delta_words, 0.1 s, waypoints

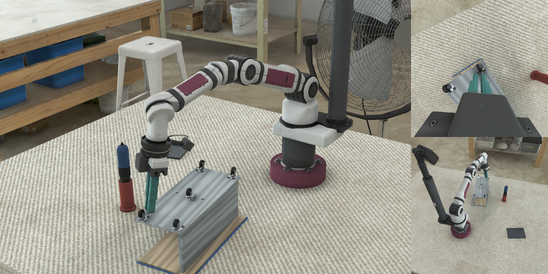R -155 734 1249, -15 99 -4, -39 -2 92, 6. Camera 887, -1 41 91, 100 3 0

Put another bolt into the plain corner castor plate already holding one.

R left 1 down 1 tipaway 0 close 2
